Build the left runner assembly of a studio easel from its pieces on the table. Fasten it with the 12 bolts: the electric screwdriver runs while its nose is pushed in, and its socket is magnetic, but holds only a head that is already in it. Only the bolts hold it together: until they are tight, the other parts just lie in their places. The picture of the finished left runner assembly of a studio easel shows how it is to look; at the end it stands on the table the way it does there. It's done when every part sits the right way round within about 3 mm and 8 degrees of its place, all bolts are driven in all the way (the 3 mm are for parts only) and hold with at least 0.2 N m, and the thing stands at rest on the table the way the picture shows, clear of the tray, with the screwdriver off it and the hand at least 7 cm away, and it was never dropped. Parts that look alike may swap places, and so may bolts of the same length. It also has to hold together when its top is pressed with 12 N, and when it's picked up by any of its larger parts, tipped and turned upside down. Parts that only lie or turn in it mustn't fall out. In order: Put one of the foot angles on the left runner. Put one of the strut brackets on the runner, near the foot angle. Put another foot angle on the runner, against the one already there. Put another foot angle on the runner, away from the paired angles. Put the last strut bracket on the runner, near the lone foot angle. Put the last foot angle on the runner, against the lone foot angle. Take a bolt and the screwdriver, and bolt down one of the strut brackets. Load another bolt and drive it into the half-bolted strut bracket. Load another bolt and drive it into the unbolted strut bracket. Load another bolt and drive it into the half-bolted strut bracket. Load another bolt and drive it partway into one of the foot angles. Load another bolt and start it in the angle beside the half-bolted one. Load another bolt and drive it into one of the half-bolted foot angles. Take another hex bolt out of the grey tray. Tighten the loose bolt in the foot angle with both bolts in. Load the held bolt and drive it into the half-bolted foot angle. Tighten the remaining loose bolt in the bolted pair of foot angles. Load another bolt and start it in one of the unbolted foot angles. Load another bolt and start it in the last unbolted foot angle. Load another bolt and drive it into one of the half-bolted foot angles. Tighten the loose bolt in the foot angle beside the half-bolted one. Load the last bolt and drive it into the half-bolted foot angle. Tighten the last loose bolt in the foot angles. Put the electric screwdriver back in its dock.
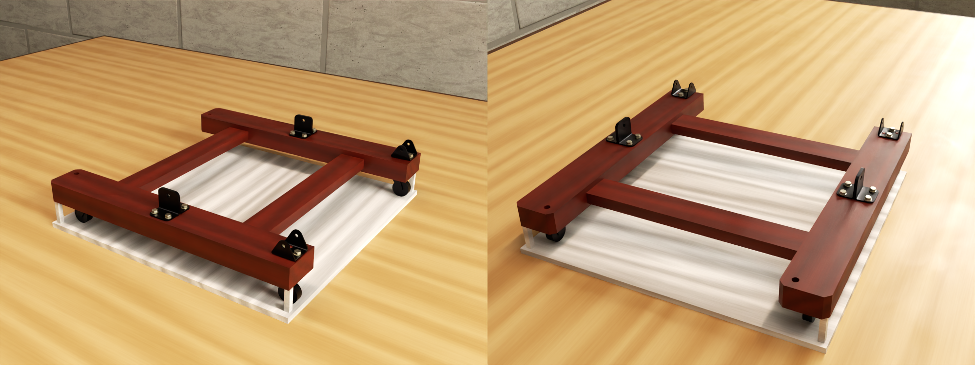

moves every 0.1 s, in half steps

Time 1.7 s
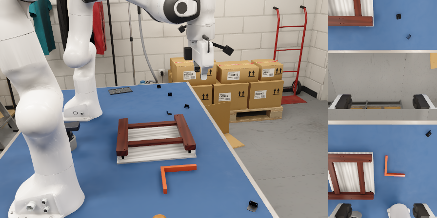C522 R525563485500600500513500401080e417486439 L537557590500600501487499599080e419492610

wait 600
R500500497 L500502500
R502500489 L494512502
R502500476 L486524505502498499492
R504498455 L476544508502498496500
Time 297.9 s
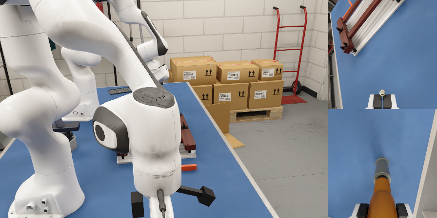C522 R494610363500600499513499401035e423487423 L479625626509562422423554534002e415494635

L501480400469472533500
L501480400471474534500
L497480402471478534500
L496482404469480535500
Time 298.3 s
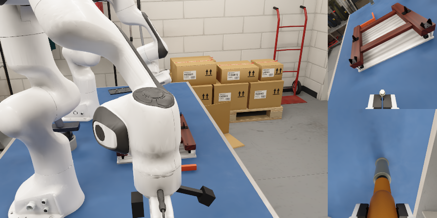C522 R494610363500600499513499401035e423487423 L479620605511547412407537509002e416493631

L496482404467480537500
L496482401469482538500
L499486408472484536500
L499490418475488531500
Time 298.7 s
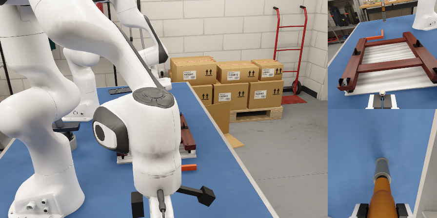C522 R494610363500600499513499401035e423487423 L479617585512531406401510491002e419494629

L500492443481492521500
L499494466488496514500
L499498486
hold
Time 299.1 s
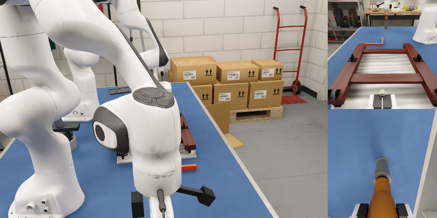C522 R494610363500600499513499401035e423487423 L478616578512525404401500488002e422495629

hold
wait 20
R500496500
R500488500
R500476500
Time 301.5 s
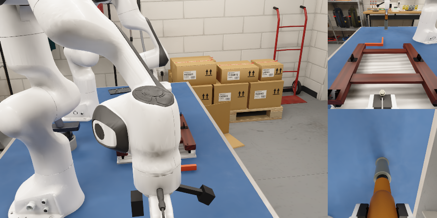C522 R494608363500600499513499401035e422487424 L478616578512525404401501488002e422495629

R503454500
R501438502
R500430500
R500428500
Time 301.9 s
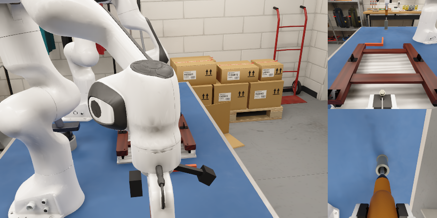C522 R494596363500600499513499401035e414486427 L478616578512525404401501488002e422495629

R500426497
R502424499
R501422502
R506420511
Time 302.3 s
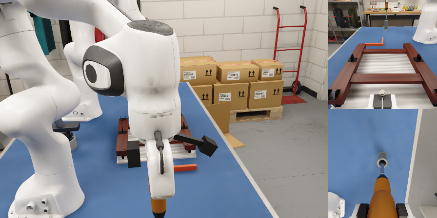C522 R494580363500600499513499401035e406486431 L478616578512525404401501488002e422495629

R510422527
R516428548
R518442569
R520460585
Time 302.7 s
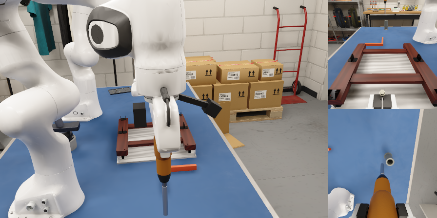C522 R497566375500600499513499401035e399487436 L478616578512525404401501488002e422495629

R524478597
R529488603
R527494604
R526496603
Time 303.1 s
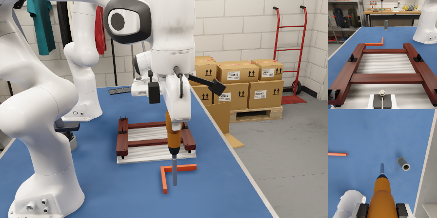C522 R502564394500600499513499401035e394488439 L478616578512525404401501488002e422495629

R529496600
R530496597
R529496600
R528496601
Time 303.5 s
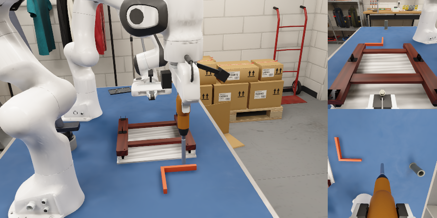C522 R509563418500600499513499401035e393488440 L478616578512525404401501488002e422495629

R524498604
R519496603e508498511
R513496602
R508498601
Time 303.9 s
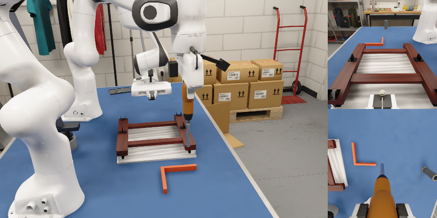C522 R513563437500600499513499401035e395488442 L478616578512525404401501488002e422495629

R498498601
R489496603
R485494601
R481496599
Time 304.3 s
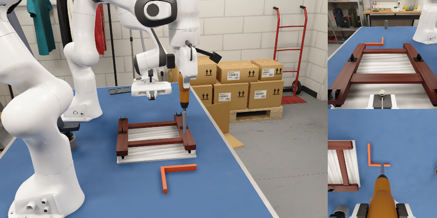C522 R511562461500600499513499401035e394488443 L478616578512525404401501488002e422495629

R475496598
R471496599
R471498599
R473498597
